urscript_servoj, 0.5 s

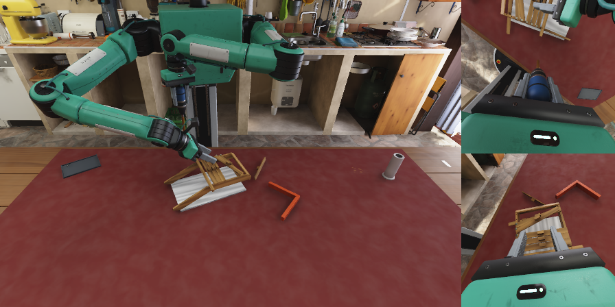R joints 66 47 -91 111 -76 41 -53, 476 -53 151, -10 74 -66, 99 15 1, 51. L joints 88 -4 -85 116 -90 96 137, 308 -127 303, 0 -1 -100, 29 -96 1, 36. Torso joints 688. Base. Camera 1194 -165 700, -77 21 -60, 25 97 1
servoj([1.1437, 0.8226, -1.5818, 1.9376, -1.3229, 0.7150, -0.9188]) # right
rq_move(138) # right
servoj([1.5311, -0.0617, -1.4774, 2.0282, -1.5695, 1.6748, 2.3862]) # left
rq_move(172) # left
set_torso([0.688])
set_base([0.000, 0.000, 0.0000])

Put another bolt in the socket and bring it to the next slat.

servoj([1.5331, -0.0693, -1.4753, 2.0248, -1.5673, 1.6760, 2.3898]) # left
rq_move(255) # left
set_base([0.000, 0.000, 0.0004])
